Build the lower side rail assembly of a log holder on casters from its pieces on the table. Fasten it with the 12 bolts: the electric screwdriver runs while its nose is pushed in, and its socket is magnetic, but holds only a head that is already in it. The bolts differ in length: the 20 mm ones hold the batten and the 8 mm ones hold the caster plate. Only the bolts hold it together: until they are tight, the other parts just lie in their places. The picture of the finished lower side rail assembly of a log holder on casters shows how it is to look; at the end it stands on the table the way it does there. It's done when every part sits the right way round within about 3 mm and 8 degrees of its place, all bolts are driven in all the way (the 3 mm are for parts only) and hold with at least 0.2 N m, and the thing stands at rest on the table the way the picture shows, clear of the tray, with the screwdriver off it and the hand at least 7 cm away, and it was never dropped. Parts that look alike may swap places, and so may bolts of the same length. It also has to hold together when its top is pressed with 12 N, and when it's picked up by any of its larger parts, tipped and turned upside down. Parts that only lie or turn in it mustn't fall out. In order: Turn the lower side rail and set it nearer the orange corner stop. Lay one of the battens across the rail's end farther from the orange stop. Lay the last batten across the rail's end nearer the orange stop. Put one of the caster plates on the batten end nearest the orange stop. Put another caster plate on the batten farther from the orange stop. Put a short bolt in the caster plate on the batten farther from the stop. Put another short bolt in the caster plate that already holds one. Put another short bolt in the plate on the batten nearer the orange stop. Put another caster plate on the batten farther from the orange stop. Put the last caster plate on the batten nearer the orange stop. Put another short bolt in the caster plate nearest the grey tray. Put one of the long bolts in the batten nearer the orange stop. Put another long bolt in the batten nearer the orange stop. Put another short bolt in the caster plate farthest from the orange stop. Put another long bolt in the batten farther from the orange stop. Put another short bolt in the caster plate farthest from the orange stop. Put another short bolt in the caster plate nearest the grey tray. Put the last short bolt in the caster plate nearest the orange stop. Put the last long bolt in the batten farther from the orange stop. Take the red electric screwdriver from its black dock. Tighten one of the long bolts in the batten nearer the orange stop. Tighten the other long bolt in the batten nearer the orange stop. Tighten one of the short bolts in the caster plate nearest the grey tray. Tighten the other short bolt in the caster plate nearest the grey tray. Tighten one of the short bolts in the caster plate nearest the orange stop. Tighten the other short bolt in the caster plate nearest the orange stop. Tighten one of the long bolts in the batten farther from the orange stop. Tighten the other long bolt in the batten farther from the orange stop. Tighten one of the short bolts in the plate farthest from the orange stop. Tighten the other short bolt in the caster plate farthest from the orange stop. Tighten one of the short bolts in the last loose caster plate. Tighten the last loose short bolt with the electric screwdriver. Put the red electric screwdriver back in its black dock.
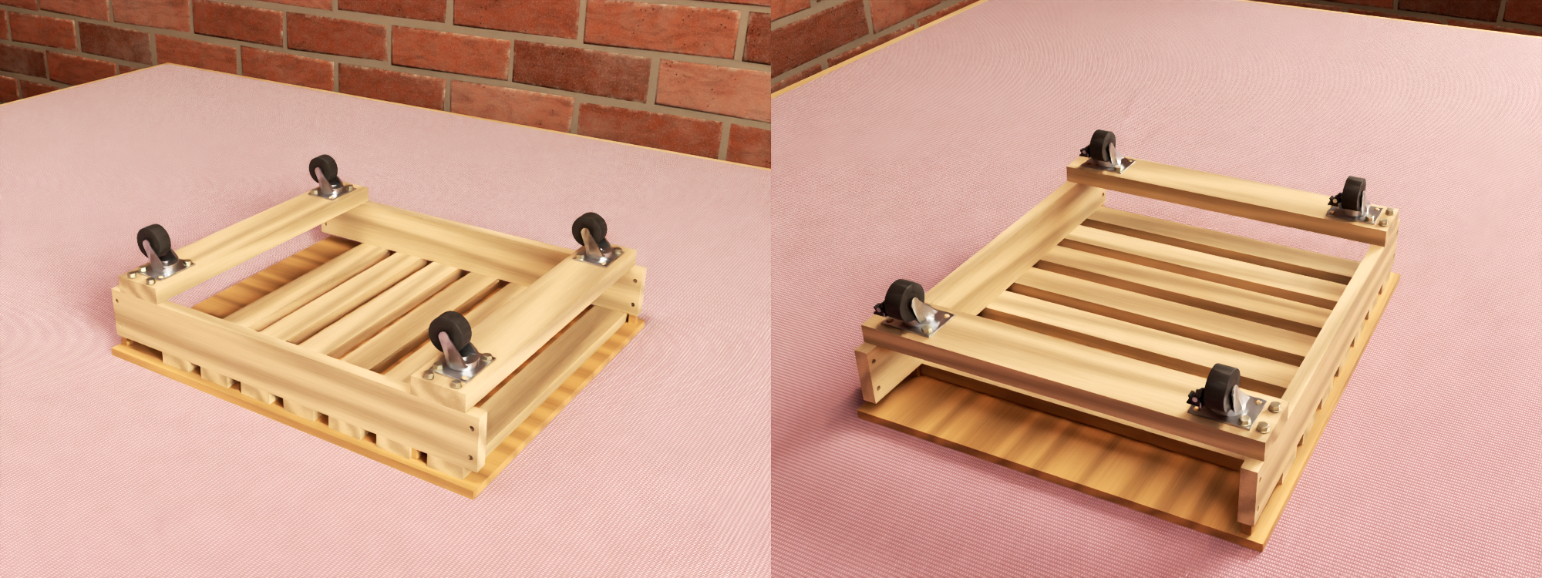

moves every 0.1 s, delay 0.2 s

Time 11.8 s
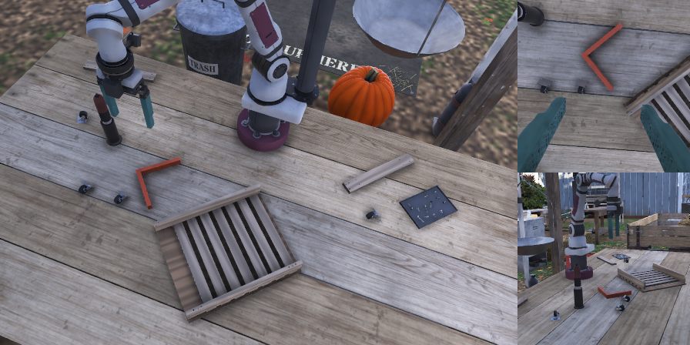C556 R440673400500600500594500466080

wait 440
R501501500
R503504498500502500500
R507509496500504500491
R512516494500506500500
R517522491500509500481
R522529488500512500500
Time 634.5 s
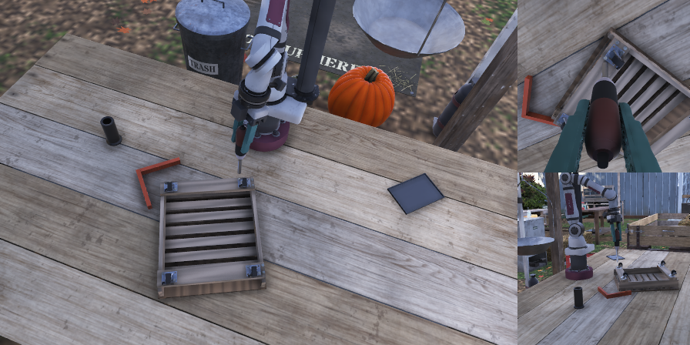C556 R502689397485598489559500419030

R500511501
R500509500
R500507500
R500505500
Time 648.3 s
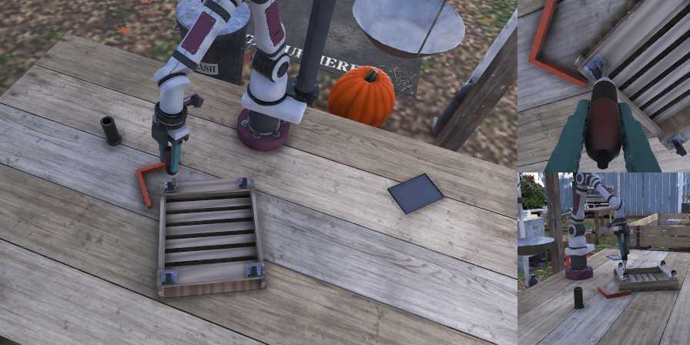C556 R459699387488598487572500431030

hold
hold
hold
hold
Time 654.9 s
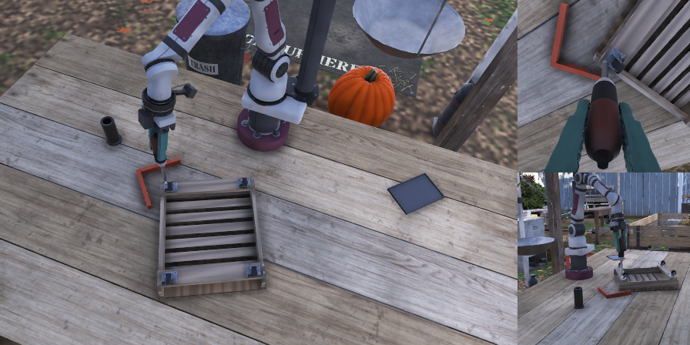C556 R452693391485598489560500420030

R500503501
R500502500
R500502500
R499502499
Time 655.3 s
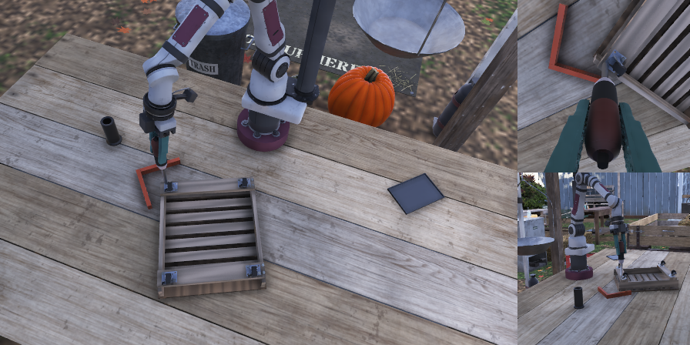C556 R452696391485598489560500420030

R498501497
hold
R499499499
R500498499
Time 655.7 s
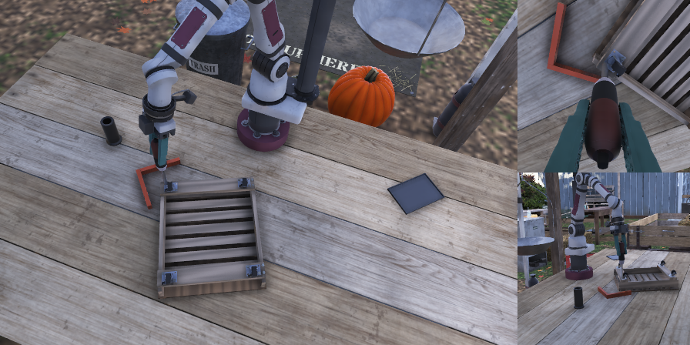C556 R451697391486598489559500420030

R500497499
hold
R500498500
R500497500
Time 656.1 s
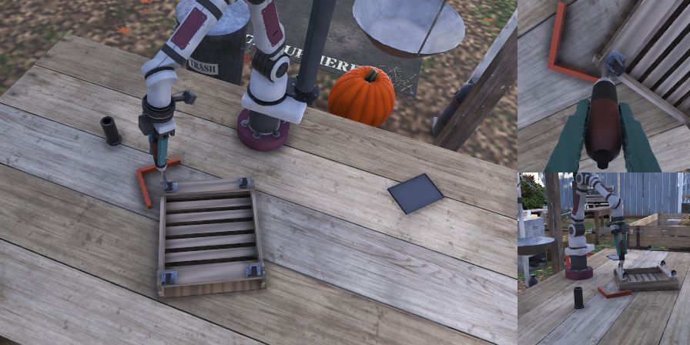C556 R451696391486598490560500420030

hold
R500498501
hold
R501501501
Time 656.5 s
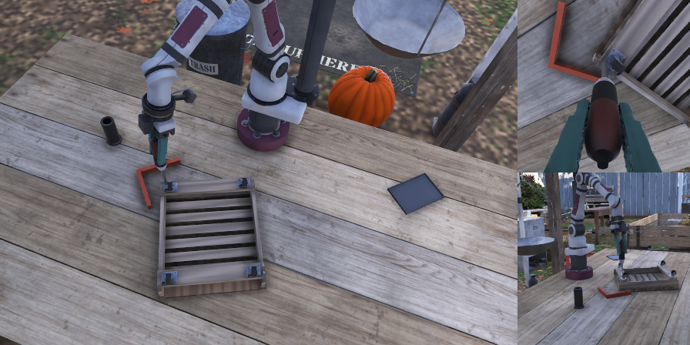C556 R451696391486598489560500420030

R501502501
R500502500
R500502500
R500503500
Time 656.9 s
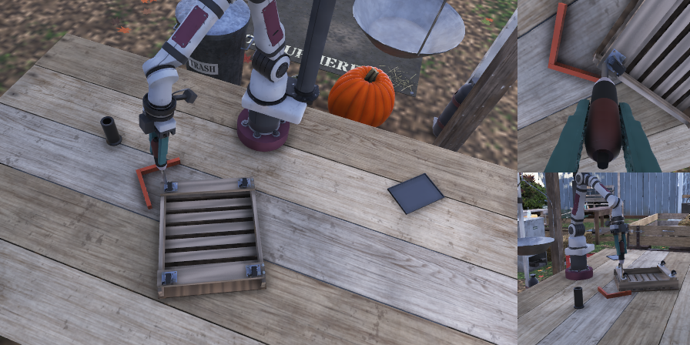C556 R452696391485598489560500420030

R500503500
R500504501
R500505501
hold
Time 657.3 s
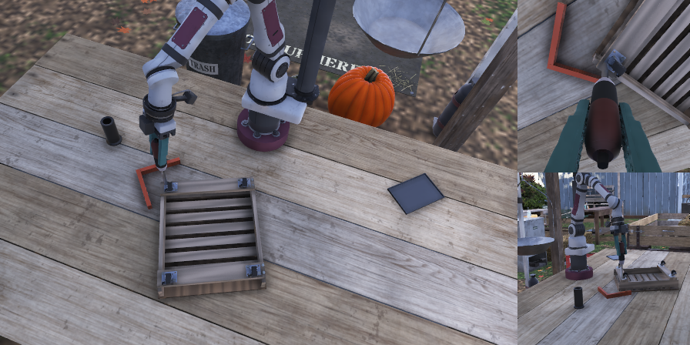C556 R452697391486598489560500420030

R501504500
R501504501
R500504501
hold
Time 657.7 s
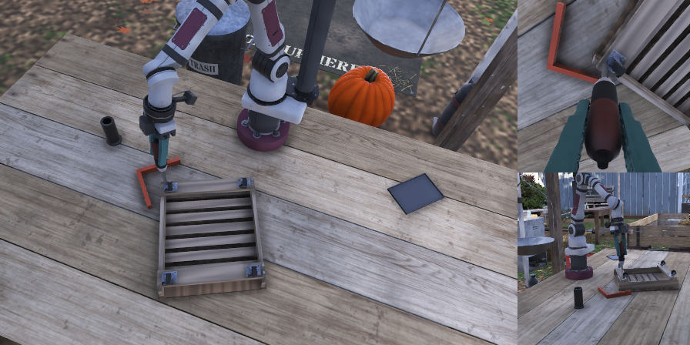C556 R452698391485598489560500420030

hold
hold
hold
R501504501
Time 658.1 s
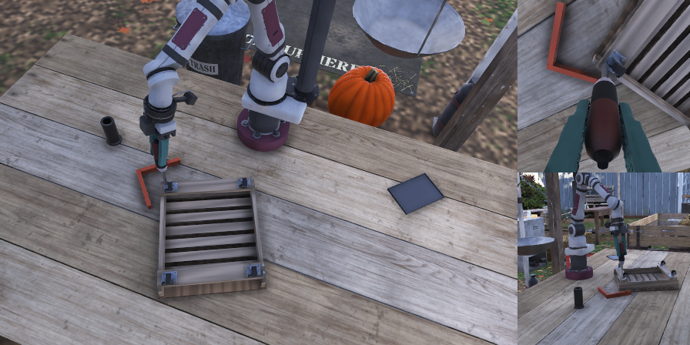C556 R452698391485598489560499420030

hold
R500504501
hold
R500504501
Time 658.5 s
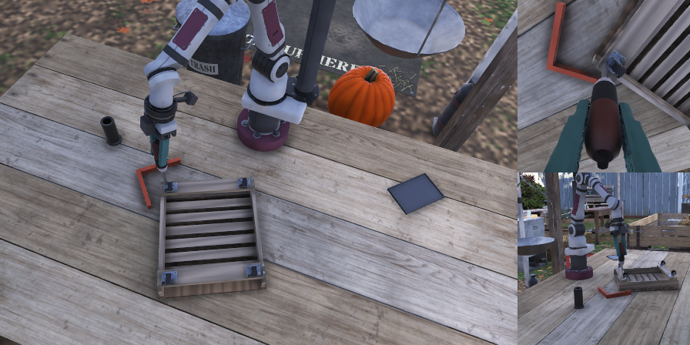C556 R452698391485598488560500420030

hold
hold
hold
hold
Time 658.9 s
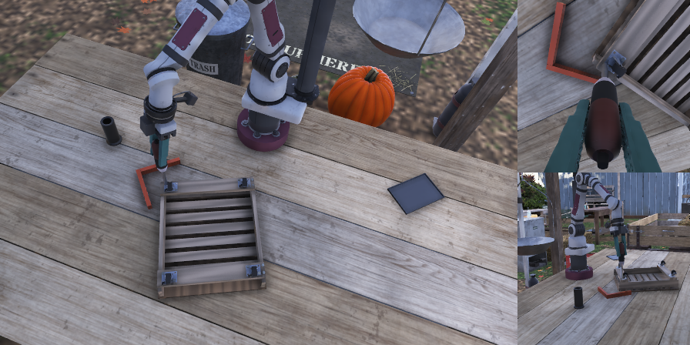C556 R452698391485598488560499420030

hold
R500504501
hold
R500504500
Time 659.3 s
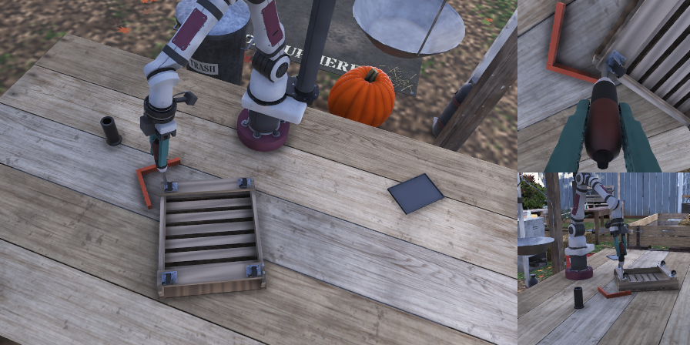C556 R452698391485598488560499420030

R500505500
hold
R500504501
hold
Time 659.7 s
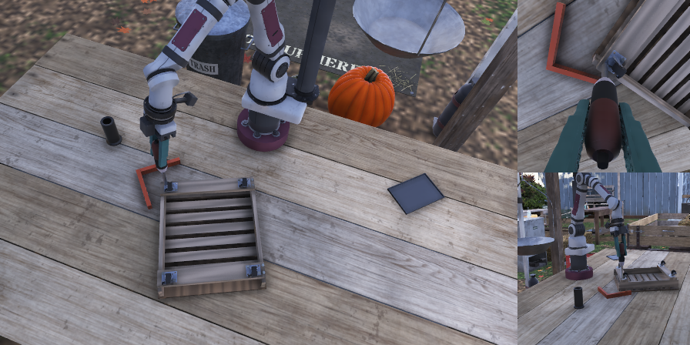C556 R452699391485598489560500420030

hold
hold
R500503501501501500500
hold
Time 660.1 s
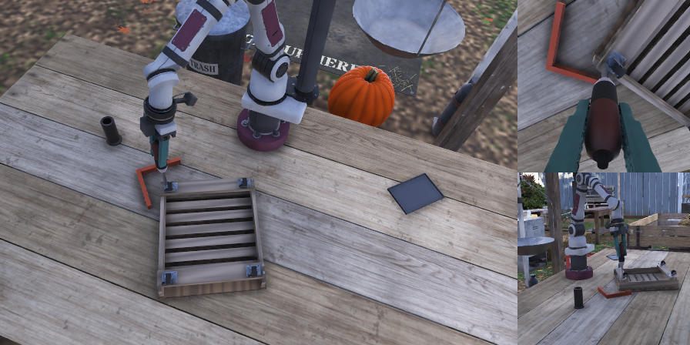C556 R452699391485598488560499420030

hold
hold
hold
hold
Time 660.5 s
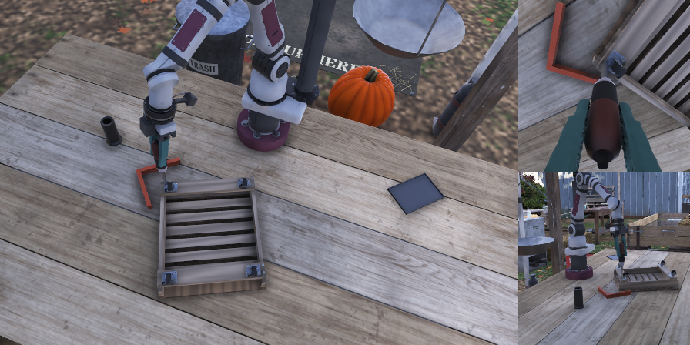C556 R452699391485598489559500419030

hold
hold
hold
hold
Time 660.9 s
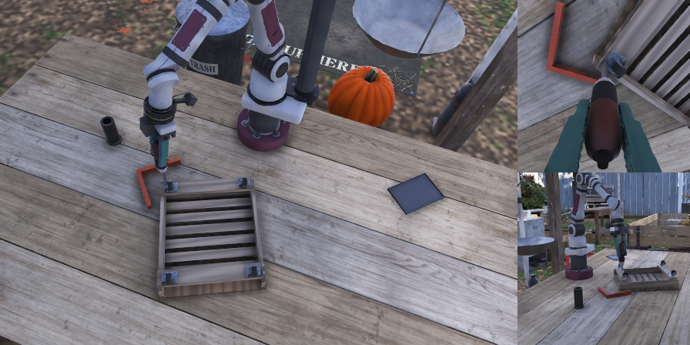C556 R452699391485598489559500419030

hold
R500503501
R500501501
R500498501
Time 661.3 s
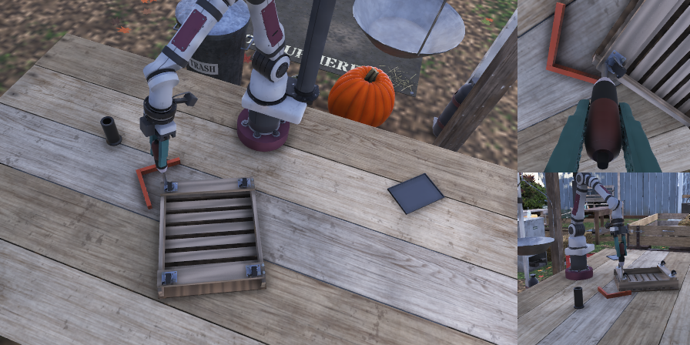C556 R452699391485598489559500419030

R500495501
R500491501
R500484501
R500483499
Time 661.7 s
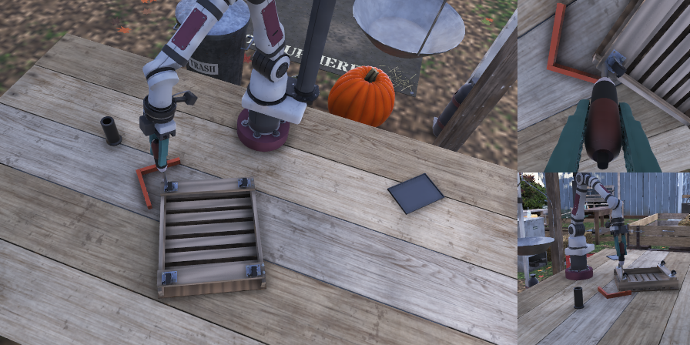C556 R452698391486598489559500419030

R500484498
R501487498
R503489497500499500500
R508492493500498500500
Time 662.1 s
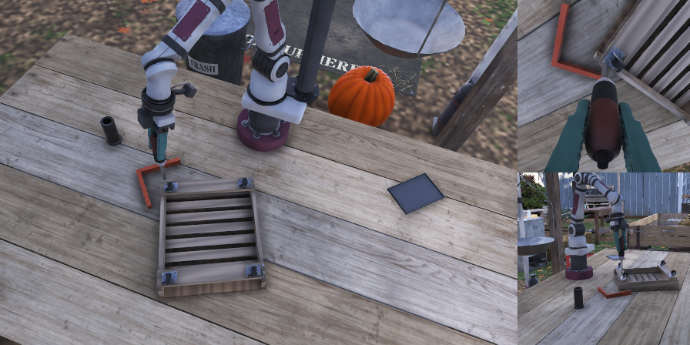C556 R452691391485598490559500419030

R512495488500497500500
R518496483499497500500
R523496480499496499500
R527497476499494499500
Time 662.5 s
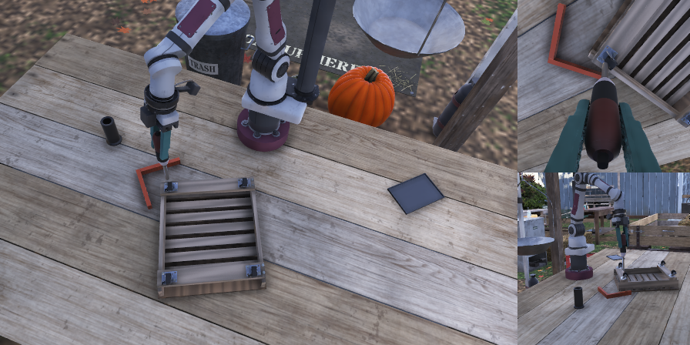C556 R455687388485598489561501421030

R530498473499494499500
R534499470500493499500
R536499467500493499500
R538499465499493499500
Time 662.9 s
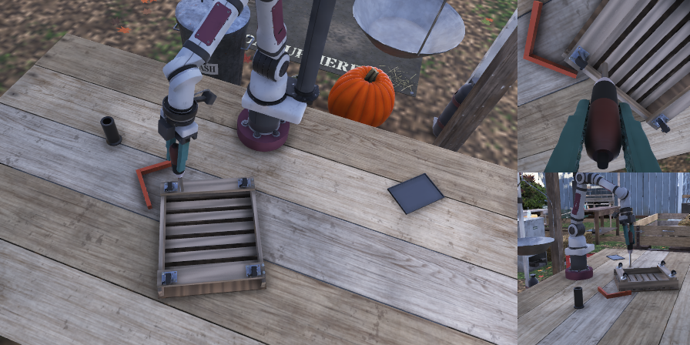C556 R467686378486598488567500426030

R540500465499492499500
R540501465499492499500
R540502464499492499500
R541503464499492499500
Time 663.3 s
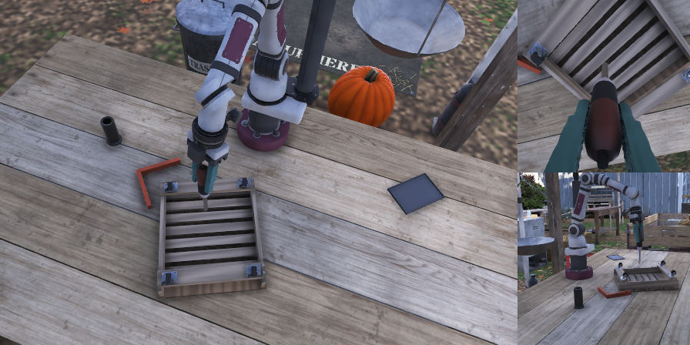C556 R484686364488598487575501433030

R540503464499492499500
R538504464499492499500
R535506466499493500500
R531506472499494500500
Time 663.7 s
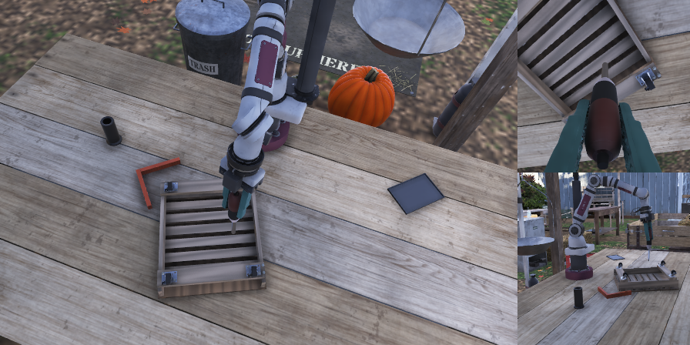C556 R502687349490598486582500442030

R525505478499495499500
R518505485499496499500
R511504490
R505501494500499500500
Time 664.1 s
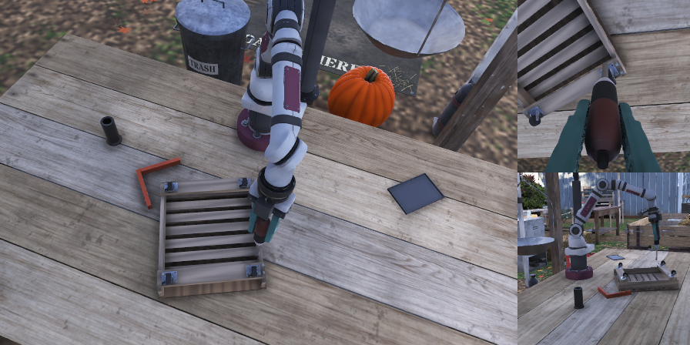C556 R516690337491598485587500450030

hold
hold
hold
hold
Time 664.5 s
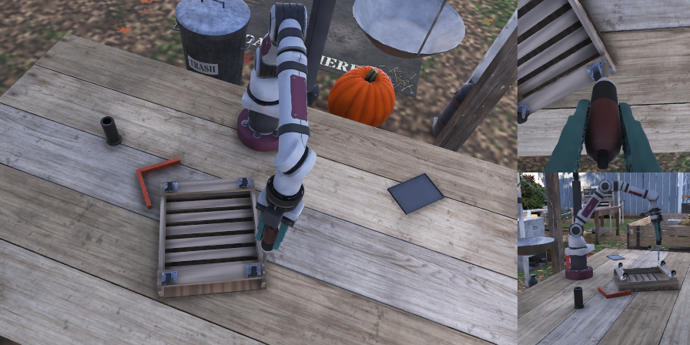C556 R519691335491598484588500452030

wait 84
R500500500
R500503500
R500507499
R500508499
R499507500
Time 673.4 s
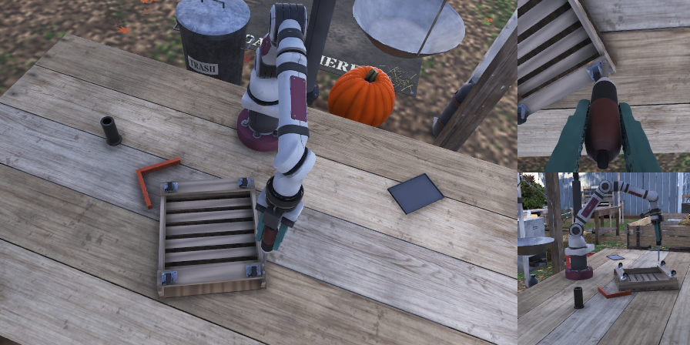C556 R519692334491598484588500452030

R499505500
R500504500
R500503500
R500503500
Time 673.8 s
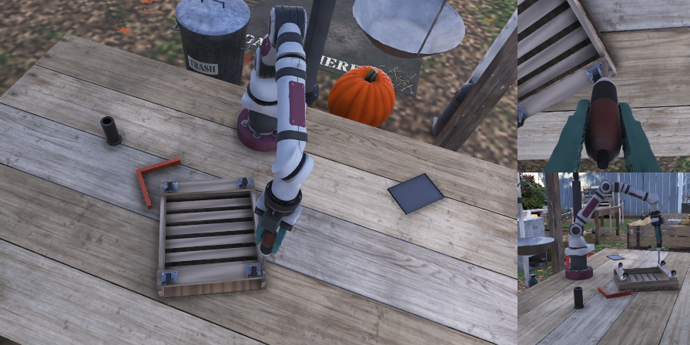C556 R518695334491598484588500452030

R500503500
R500503501
R500505501
R499506501
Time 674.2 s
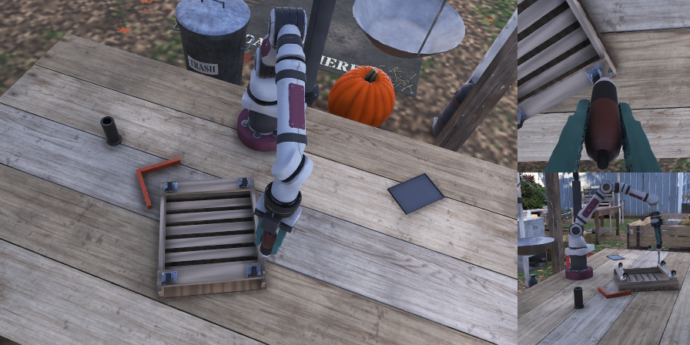C556 R519696334491598485588500452030

R499506501
hold
hold
hold
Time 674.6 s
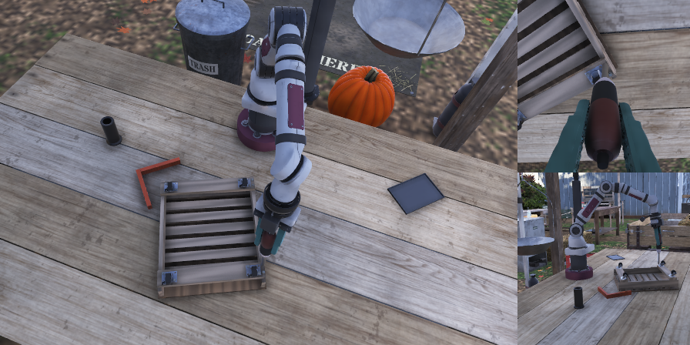C556 R518697334492598484588500452030

hold
hold
hold
hold
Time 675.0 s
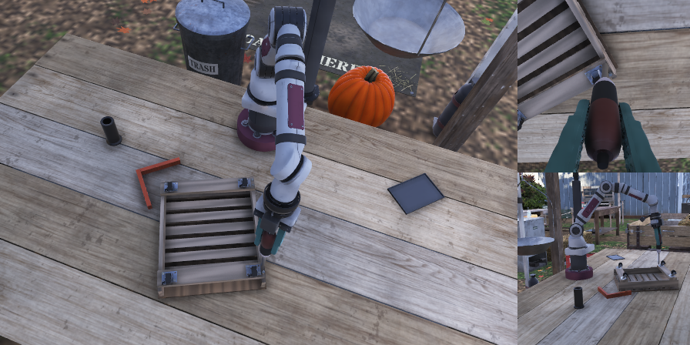C556 R518697334492598484588500452030

R500505500
hold
hold
R500504501
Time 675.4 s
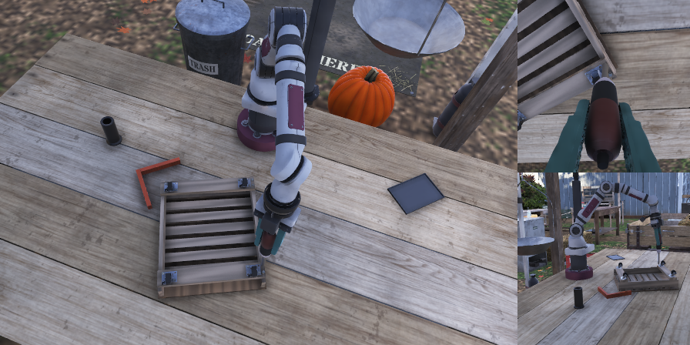C556 R518698334491598484588500452030

hold
hold
R499505501500500500500
hold
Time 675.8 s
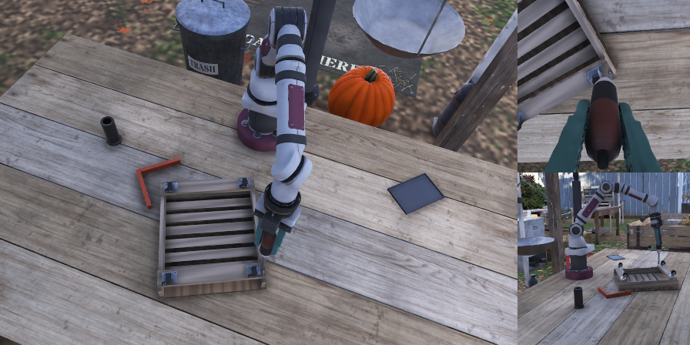C556 R518698334491598484588500452030

hold
hold
hold
hold
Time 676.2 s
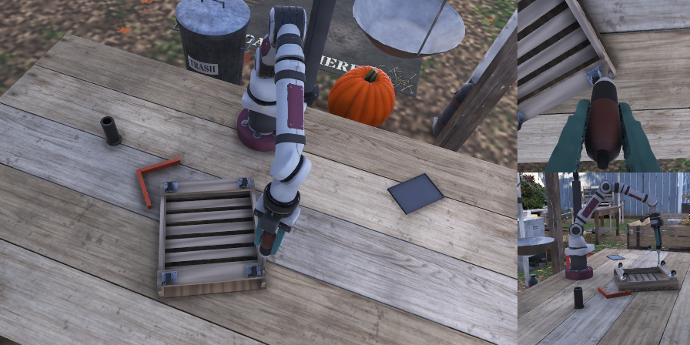C556 R518698335492598484588499452030

R500505500
hold
hold
hold
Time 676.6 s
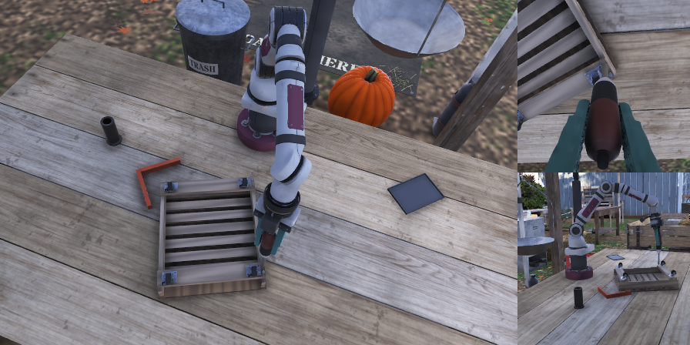C556 R518698335491598484588500452030

hold
hold
hold
hold
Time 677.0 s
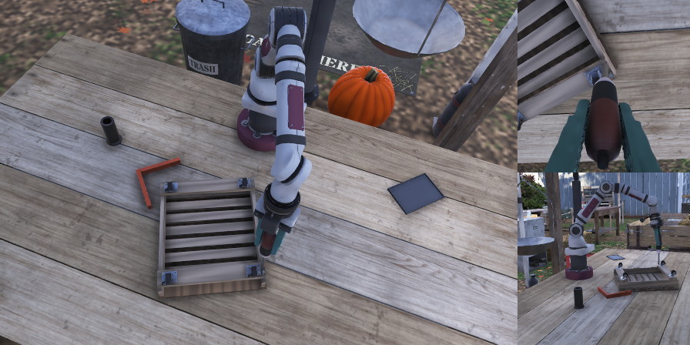C556 R518698335491598484588500452030

hold
hold
hold
R500505500
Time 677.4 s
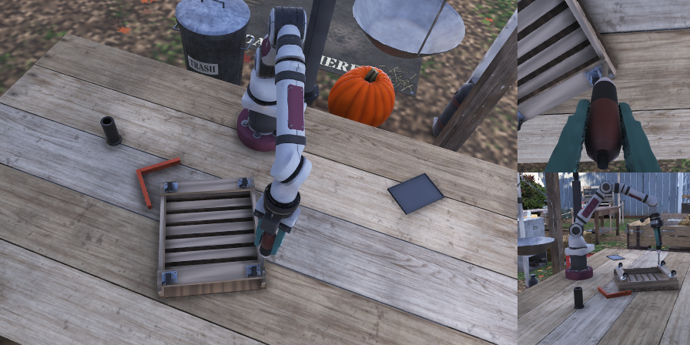C556 R518698335491598484588500452030

hold
hold
hold
hold
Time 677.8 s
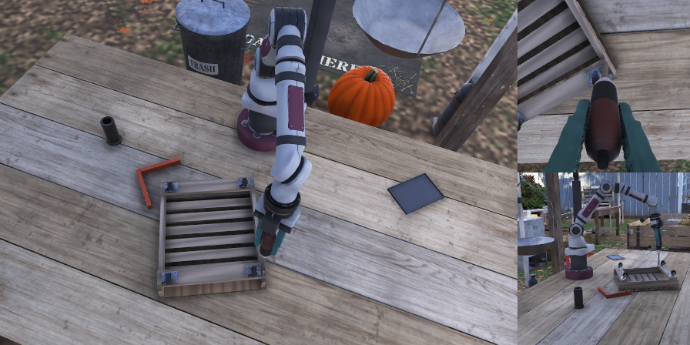C556 R518699334491598484588500452030

R499504500
hold
hold
R500504500
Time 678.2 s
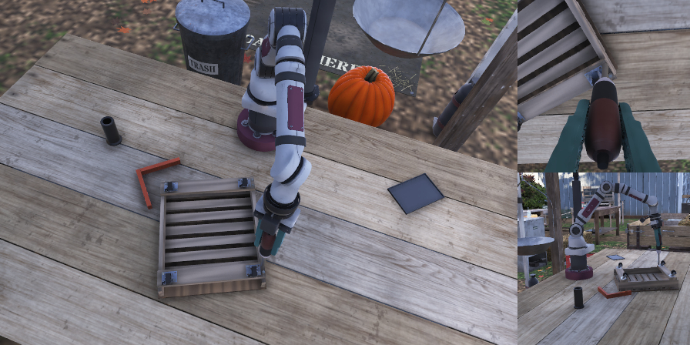C556 R518699334492598484588500452030

hold
hold
R500504501
hold
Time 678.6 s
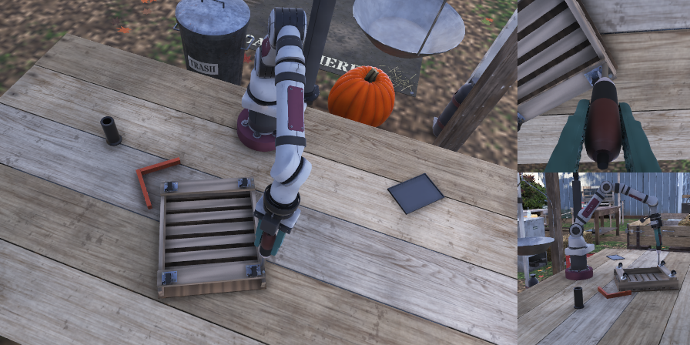C556 R518699334491598484588500452030

hold
hold
hold
hold
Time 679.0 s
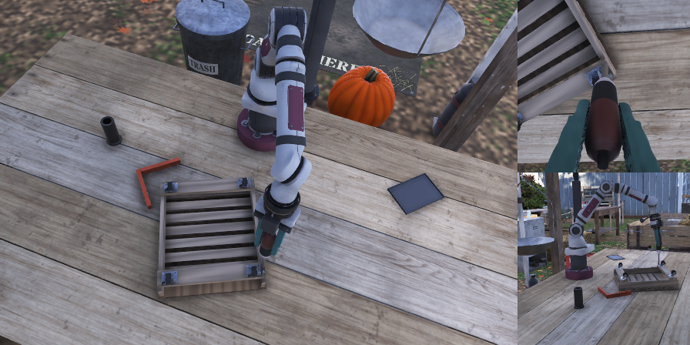C556 R518699335491598484588500452030

hold
hold
hold
hold
